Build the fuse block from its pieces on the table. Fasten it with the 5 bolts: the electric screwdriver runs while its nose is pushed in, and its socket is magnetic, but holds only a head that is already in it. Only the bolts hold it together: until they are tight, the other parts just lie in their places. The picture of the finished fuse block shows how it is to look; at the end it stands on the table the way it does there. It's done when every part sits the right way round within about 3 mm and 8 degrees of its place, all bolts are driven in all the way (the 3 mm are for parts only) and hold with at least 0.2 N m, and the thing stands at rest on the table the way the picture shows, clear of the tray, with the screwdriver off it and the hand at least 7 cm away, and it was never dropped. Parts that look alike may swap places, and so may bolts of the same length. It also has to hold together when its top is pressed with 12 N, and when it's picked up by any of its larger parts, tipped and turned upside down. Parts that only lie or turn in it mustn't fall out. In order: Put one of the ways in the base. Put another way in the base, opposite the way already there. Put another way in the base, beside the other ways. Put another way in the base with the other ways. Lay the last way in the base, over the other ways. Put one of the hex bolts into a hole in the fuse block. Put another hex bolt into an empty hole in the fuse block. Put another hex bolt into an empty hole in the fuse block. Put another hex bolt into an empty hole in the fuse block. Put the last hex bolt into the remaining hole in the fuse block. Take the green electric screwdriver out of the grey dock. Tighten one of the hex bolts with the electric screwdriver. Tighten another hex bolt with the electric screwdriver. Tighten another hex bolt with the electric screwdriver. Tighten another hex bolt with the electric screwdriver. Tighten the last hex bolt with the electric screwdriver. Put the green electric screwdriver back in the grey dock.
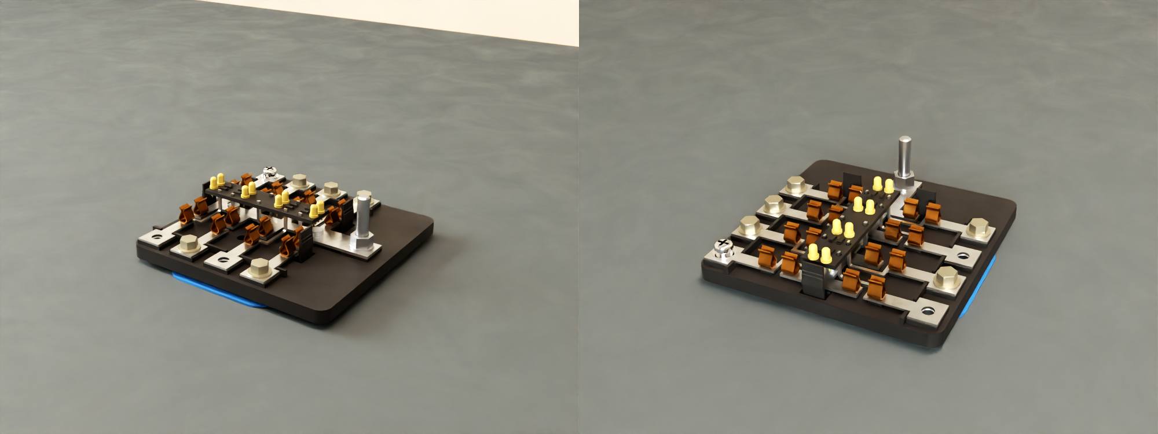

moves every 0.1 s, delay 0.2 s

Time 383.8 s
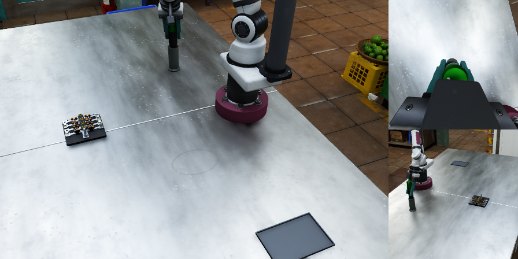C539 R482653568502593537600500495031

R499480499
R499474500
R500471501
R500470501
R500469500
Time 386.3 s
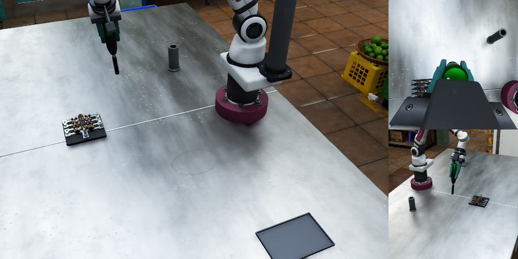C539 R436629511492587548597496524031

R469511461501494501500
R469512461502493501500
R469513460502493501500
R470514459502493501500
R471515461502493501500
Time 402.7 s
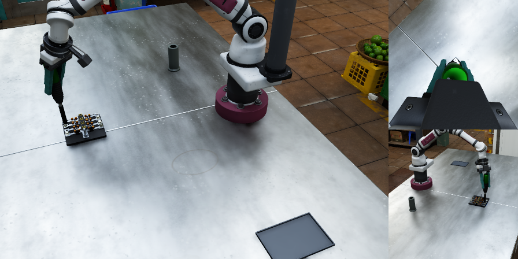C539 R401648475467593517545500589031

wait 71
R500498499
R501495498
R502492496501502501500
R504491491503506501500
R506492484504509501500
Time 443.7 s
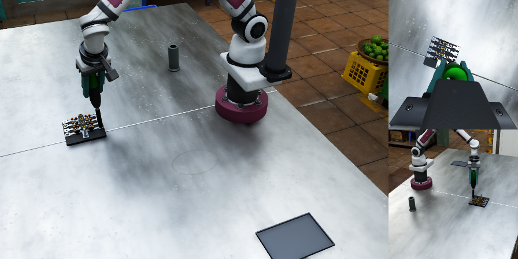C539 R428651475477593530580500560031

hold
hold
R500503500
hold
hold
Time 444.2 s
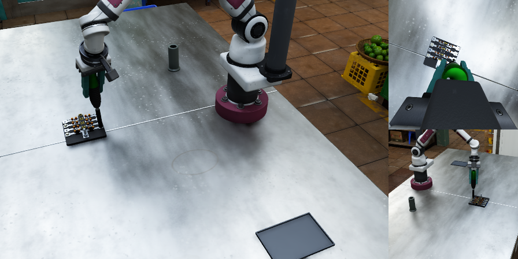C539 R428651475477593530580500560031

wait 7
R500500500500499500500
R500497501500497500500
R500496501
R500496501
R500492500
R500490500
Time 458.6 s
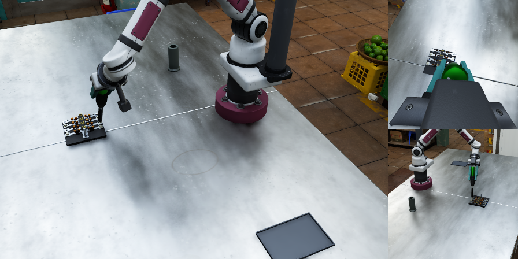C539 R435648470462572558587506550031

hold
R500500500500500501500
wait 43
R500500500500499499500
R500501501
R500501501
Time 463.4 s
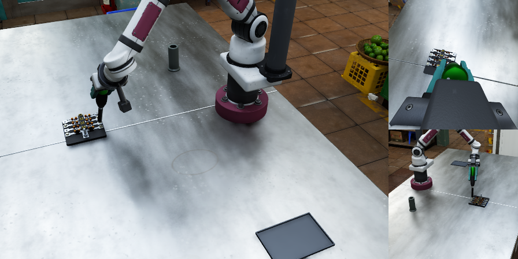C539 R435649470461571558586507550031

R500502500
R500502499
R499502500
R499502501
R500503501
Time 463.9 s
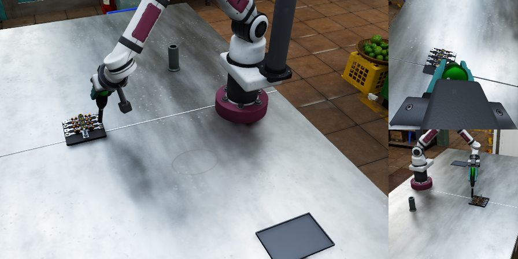C539 R435650470461572558586506550031

R500503502
hold
hold
R498501503498500497500
R495499506495500495500
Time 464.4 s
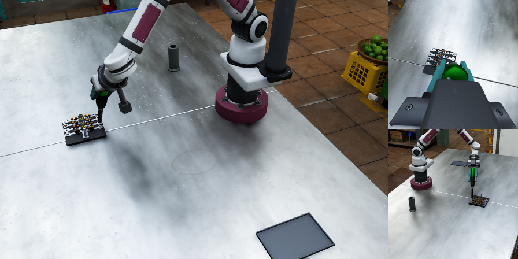C539 R434650471460571558586507551031

R494499508493500494500
R494499508493500494500
R496500505495500496500
R498501503
R499502501
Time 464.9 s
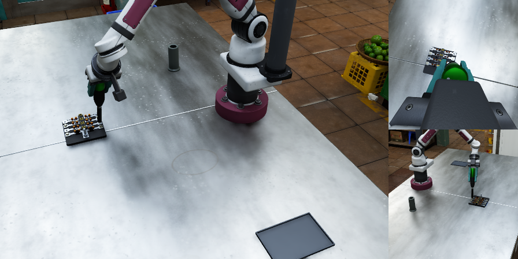C539 R432649474467580550586505550031

hold
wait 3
R500502501500500499500
hold
hold
R500502501
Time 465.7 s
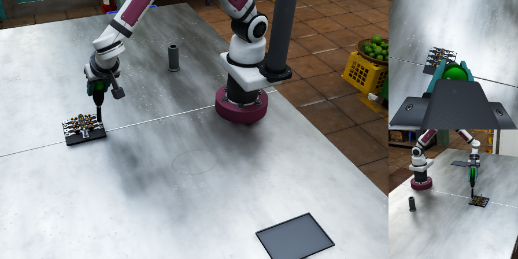C539 R432649474467580550586504550031

hold
hold
hold
R500502500
R501502500
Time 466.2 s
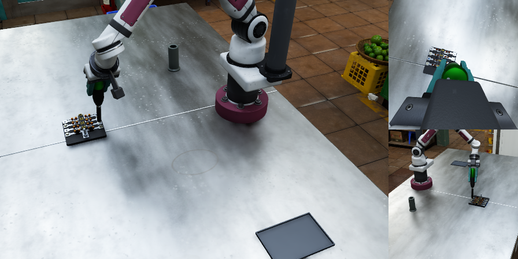C539 R431649474467580550586504550031

hold
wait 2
R501501500
R501500500
hold
R501501500
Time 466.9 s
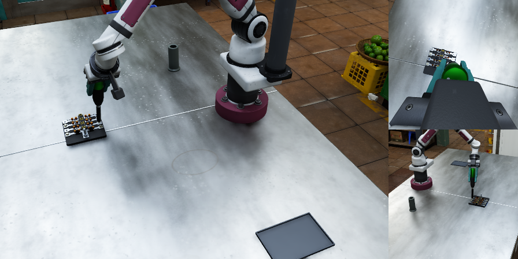C539 R431649474467580550586504550031

hold
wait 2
R502501499500500500500
R502501498501500501500
R503500497502501501500
R503499497503501502500
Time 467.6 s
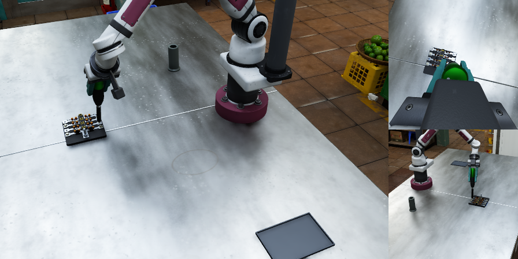C539 R432649474466580550586505550031

R503499497503500502500
R503499496503500502500
R503498496503500503500
R503498496503500503500
R502498497503500502500
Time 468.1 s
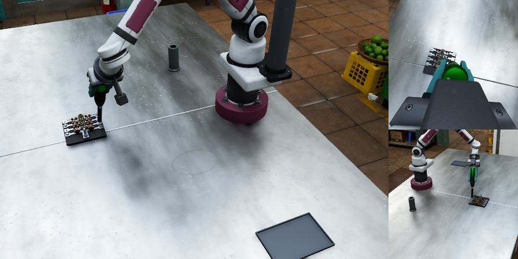C539 R433649472464576555586505550031

R502499497503500501500
hold
hold
hold
hold
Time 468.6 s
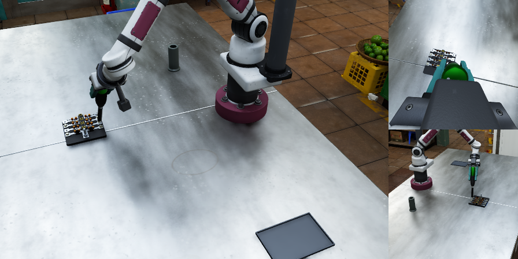C539 R434648471461572558586505550031

R500499500500500501500
hold
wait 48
R499497501498502498500
R497494504495507496500
R493490509491514494500
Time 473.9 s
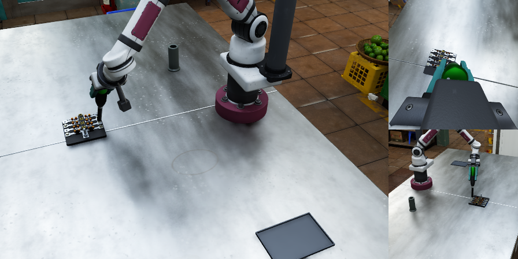C539 R434648471461571558586506550031

R489489515486521492500
R488493517483524491500
R488501517482524492500
R490508514485521494500
R493507509490514497500
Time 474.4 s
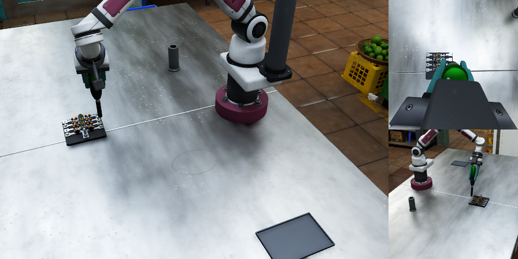C539 R430644477487586549597502522031

R496504505495507499500
R498501502498502500500
R500500501
hold
hold
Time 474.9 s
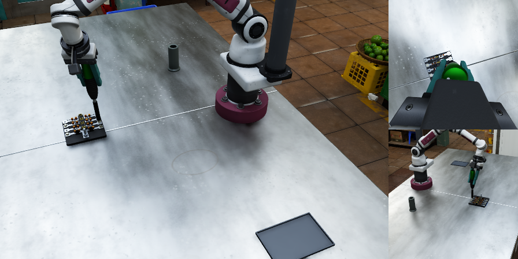C539 R427647481502594535600498500031

hold
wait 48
R500500500500501500500
R500501500
hold
R500500500
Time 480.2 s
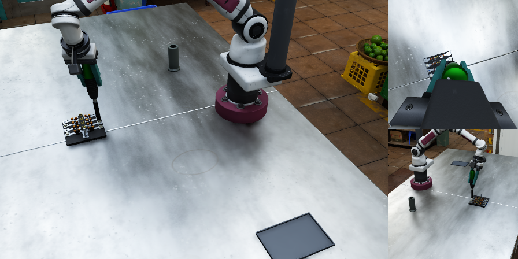C539 R427648481502594535600498499031

R500501500
R500501500500498500500
R500500500500492500500
R499500500500488500500
R499500500500487500500
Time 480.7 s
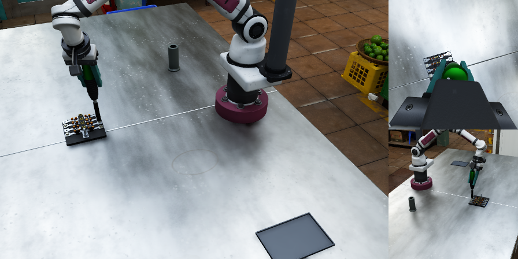C539 R427648482501594535600498502031

R499500500499486500500
R499500499499486500500
R499500499500486500500
R498500499500486500500
R498500499499486500500
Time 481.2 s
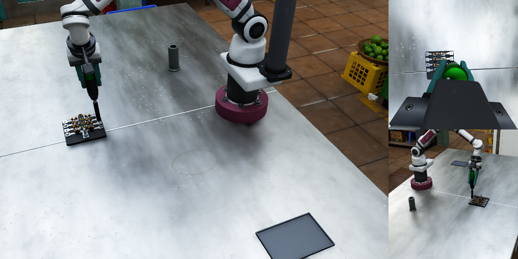C539 R427648481492594534596499527031

R498500499499486500500
R499499499499486501500
R499499499499486501500
R499500499499489500500
R500501500500494500500
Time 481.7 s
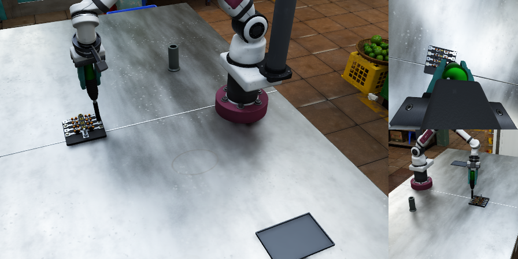C539 R426648481482594530586500551031

hold
R500502500
hold
R500502500
hold
hold
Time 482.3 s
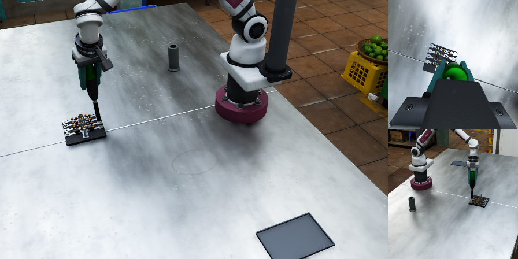C539 R426649481480594529581500558031

hold
R500502499
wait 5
R501502500
hold
hold
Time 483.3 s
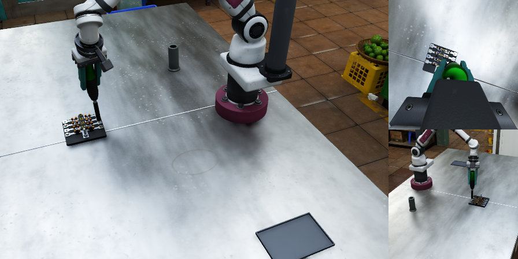C539 R426649481480594529581500558031

R500502501
hold
R499502499
hold
R501502498
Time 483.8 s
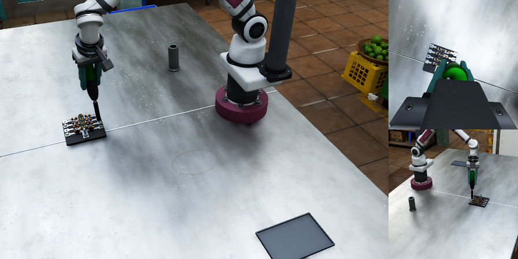C539 R426649481480594529581500558031

R501502499
hold
R500501500
R500500500
hold
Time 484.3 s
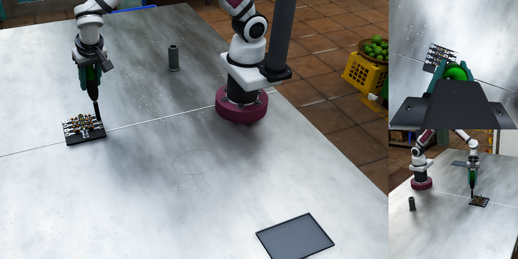C539 R426649481480593529581500558031

hold
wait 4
R500500500
R500499500
R500497500
R500496501
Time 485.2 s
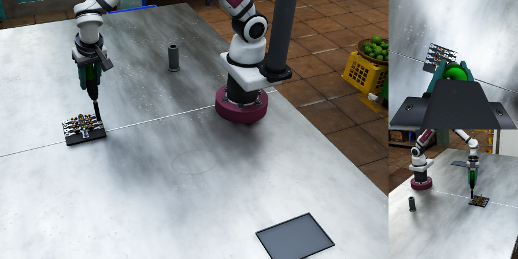C539 R426648481480594529581500558031

R500496501
R499497501
hold
R500499500
hold
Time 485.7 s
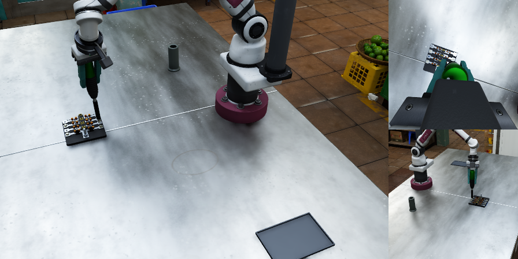C539 R426647482480594528582500558031

hold
hold
hold
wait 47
R499496504496502498500
R497494508492505495500
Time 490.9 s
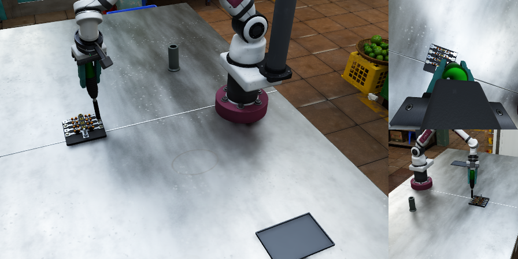C539 R426647482480594528582500558031

R494499515487509492500
R492505520484511491500
R493508517485509493500
R496508511491506497500
R498505505496503499500
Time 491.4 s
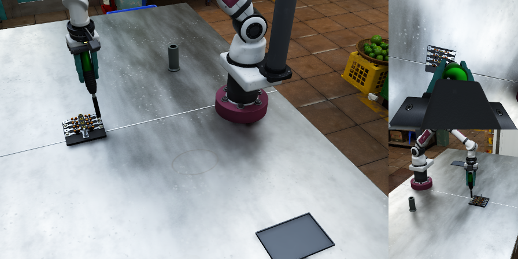C539 R423648489494599509589501546031

hold
hold
hold
hold
hold
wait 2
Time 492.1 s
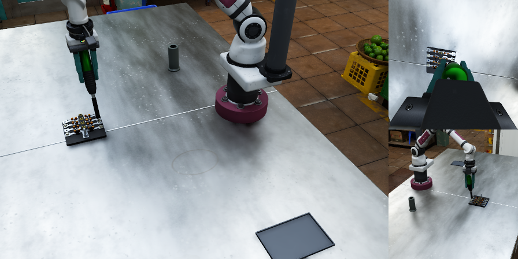C539 R423650491496600504590502543031

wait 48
R501501499
hold
R501501499
R500501499
R500502499
R500502500
R501502499
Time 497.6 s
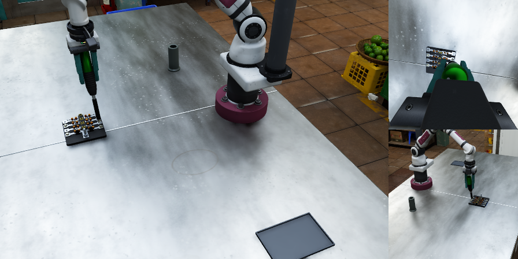C539 R423651490496600504590502543031

R501503499
hold
hold
hold
R501501497502500501500
R502500494505500502500
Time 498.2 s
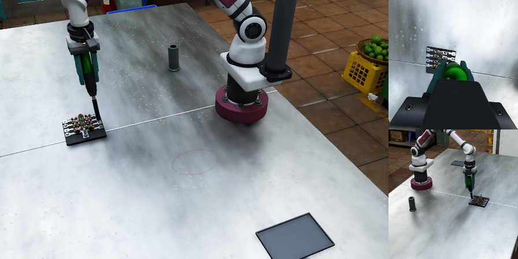C539 R423651490496600504590502543031

R504499492507500503500
R504500492507500503500
R503501494505500502500
hold
hold
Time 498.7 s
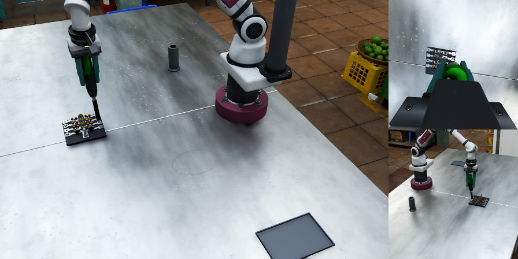C539 R424650487492599514590501543031

hold
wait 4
R501500499501500500500
R501500498502500501500
R502500497502500501500
R502500497502500501500
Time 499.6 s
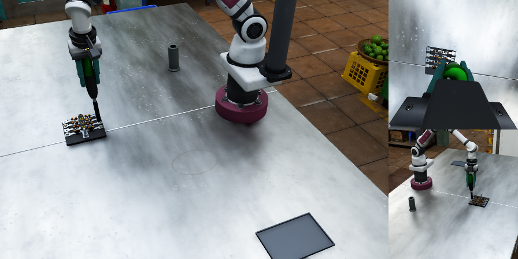C539 R424651486491598516590501543031

R502500497503500501500
R501500496503500501500
R501500497503500501500
R501500497503500501500
R501500497502500501500
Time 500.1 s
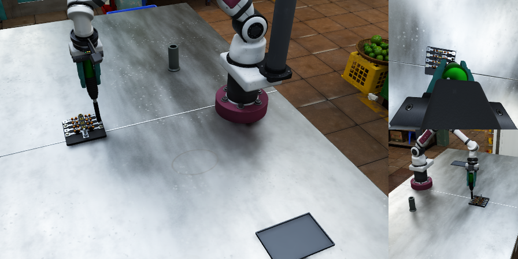C539 R425650485489597521590501543031

R501500497503500501500
R502500496503500501500
R502500497503500501500
R502500497503500501500
R502500497503500501500
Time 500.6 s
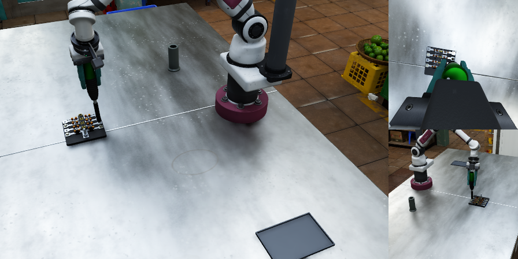C539 R426650483487595527590500543031

R502500496503500501500
R502500496503500501500
R501500497502500501500
R501501498501500500500
R501502499
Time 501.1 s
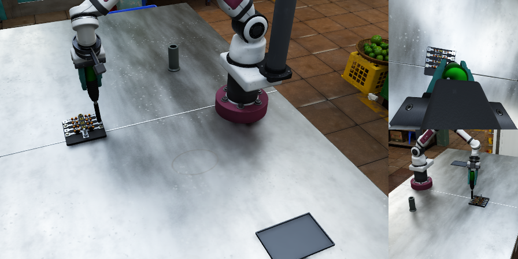C539 R427649481484593533590500543031

R500503500500500500500
R500504500
hold
R500503500
hold
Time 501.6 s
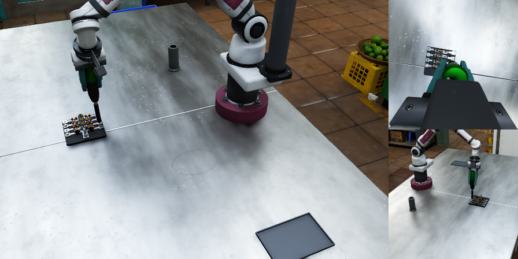C539 R427650480484593534590500543031

R500503500
hold
R500503500
hold
hold
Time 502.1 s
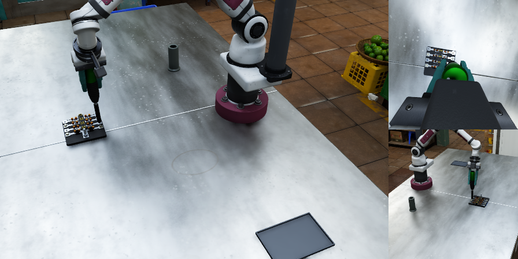C539 R427650480484593534590500543031

hold
R500503501
hold
hold
R500503500
